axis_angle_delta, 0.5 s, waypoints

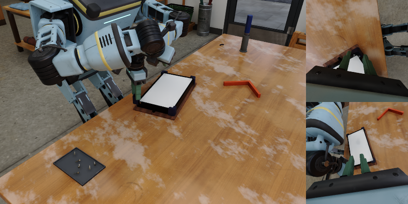R 510 -138 249, -26 68 -69, 97 19 -18, 18. L 392 -149 73, -1 -1 -100, -85 53 0, 36. Base. Camera 1006 -859 645, -50 67 -55, 80 59 0

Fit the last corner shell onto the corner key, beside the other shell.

right position: 0.0 0.0 0.0; rotation: -0.86 -0.50 0.10 0.5
left position: 0.0 0.1 -0.8; rotation: -0.57 -0.52 -0.64 0.2; gripper: 3.4
base: 0.0 0.0 0.0
